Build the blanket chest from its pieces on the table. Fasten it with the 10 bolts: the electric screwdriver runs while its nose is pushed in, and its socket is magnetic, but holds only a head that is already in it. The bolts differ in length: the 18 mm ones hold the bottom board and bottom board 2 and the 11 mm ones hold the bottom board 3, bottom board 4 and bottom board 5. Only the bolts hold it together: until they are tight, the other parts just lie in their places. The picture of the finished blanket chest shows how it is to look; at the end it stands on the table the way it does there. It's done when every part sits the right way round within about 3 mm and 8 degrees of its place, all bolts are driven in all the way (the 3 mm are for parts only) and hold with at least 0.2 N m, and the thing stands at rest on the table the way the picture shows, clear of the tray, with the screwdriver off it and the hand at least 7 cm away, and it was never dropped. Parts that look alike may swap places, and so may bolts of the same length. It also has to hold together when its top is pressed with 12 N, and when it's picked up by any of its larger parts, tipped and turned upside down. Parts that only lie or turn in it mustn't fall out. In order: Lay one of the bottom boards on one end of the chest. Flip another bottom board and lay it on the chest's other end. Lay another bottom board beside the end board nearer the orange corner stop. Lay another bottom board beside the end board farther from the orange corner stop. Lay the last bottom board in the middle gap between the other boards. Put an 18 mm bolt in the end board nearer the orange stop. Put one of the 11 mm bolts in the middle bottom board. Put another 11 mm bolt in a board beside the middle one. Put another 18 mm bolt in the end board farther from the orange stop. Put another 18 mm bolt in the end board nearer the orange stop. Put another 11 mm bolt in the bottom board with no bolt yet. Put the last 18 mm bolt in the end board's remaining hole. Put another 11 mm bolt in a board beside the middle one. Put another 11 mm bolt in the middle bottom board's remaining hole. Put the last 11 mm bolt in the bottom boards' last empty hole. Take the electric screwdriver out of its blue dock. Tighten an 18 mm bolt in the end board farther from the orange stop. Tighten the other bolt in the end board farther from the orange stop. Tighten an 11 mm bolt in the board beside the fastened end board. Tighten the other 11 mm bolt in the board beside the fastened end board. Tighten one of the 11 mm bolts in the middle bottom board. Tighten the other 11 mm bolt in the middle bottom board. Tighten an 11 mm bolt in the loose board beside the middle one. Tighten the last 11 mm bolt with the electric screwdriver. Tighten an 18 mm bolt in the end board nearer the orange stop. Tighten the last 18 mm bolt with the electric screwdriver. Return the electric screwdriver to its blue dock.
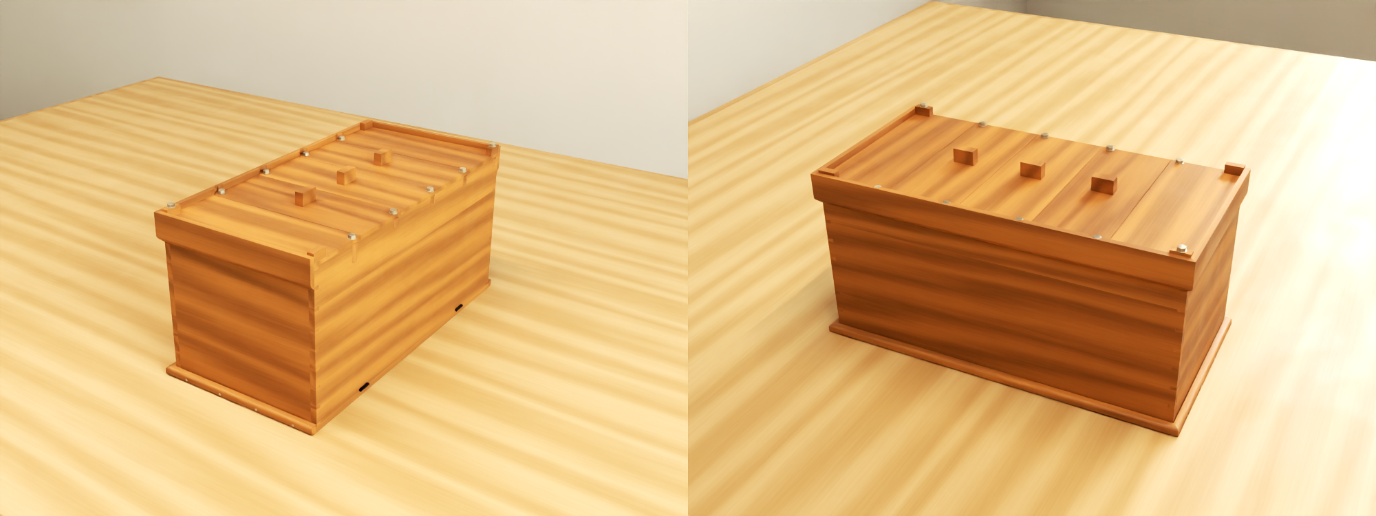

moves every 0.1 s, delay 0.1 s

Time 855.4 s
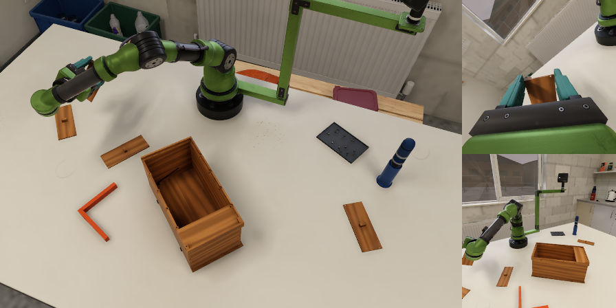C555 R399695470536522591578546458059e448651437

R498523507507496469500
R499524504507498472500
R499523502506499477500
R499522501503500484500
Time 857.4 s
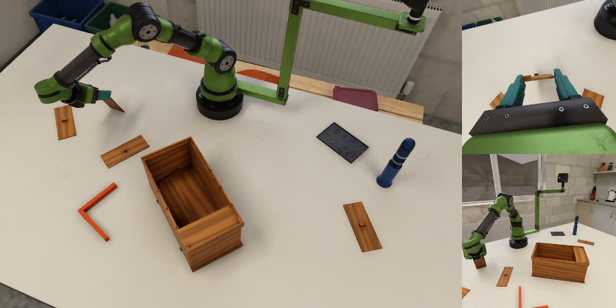C555 R395717463525572565593501464060e445642452

R495507484486500505500
R494508484487500505500
R493510483488500505500
R492513481489500504500
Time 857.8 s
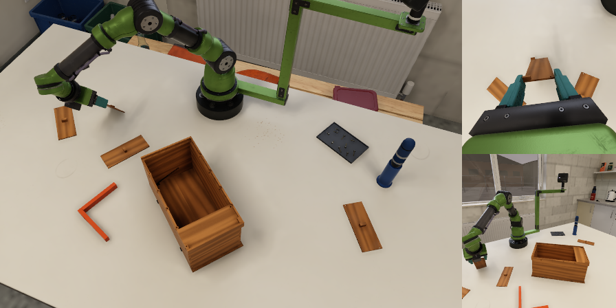C555 R392720456519585550593500464059e446639456

R492514480489500504500
R493516481489500504500
R494518483490500504500
R494520484490500504500
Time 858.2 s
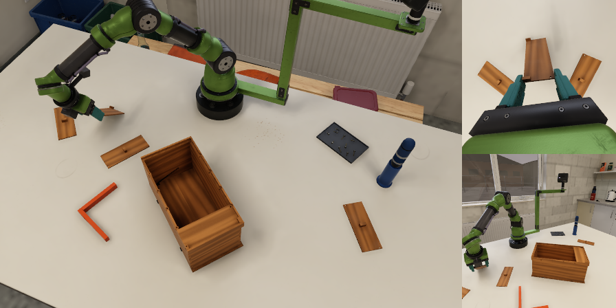C555 R389727448514593535593500464059e445640457

R494521485490500504500
R495522487490500504500
R496522489489500504500
R497523491489500504500
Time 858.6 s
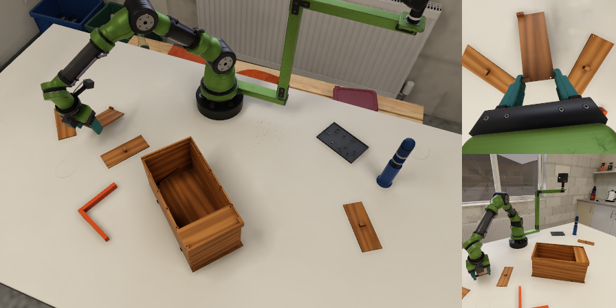C555 R387737442508597521593500464059e442641458

R497523493490500505500
R498523495490500505500
R499522497490500504500
R499517498492500503519
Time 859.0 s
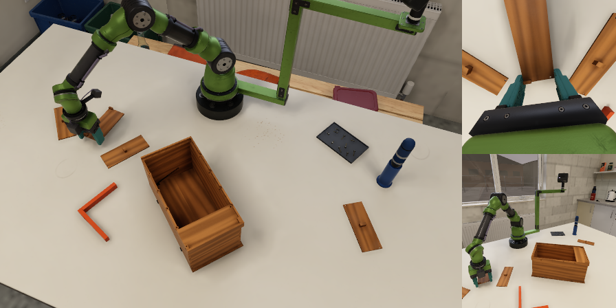C555 R386747439502600505593500464059e440641461

hold
hold
R500500500
hold
